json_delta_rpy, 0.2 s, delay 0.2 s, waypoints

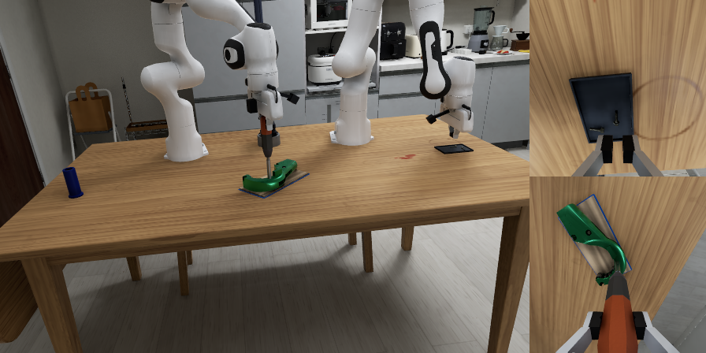R 485 -43 220, 0 1 -100, 97 26 0, 30. L 264 694 57, 0 0 -100, -99 10 0, 10. Camera 1608 -130 519, -92 6 -38, 9 99 -7

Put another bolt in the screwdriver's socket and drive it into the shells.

{"right": {"position": {"x": -1.0, "y": -0.5, "z": -6.2}, "rotation": {"roll": 0.4, "pitch": -0.1, "yaw": 0.5}, "grip": 0.00}, "left": {"position": {"x": 0.1, "y": 0.1, "z": 0.9}, "rotation": {"roll": 0.2, "pitch": 0.0, "yaw": 0.2}}}
